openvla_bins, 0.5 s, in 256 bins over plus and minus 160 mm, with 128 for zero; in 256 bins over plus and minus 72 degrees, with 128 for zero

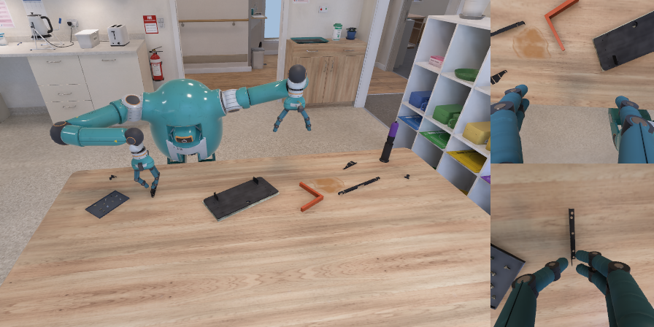R -414 91 1258, 8 83 55, 99 -13 5, 11, tips 0 -15 146, 12 13 146, -12 13 146. L 205 -157 1271, 0 84 55, -99 7 -11, 126, tips 0 75 145, 12 -74 147, -12 -74 147. Base. Camera 1586, 0 -84 -55

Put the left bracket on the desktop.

128 135 133 128 128 128 23 128 128 128 128 128 128 128 128 128 128 128 128 128 128 128 255 128 128 128 128 128 128 128 128 128 128 128 128
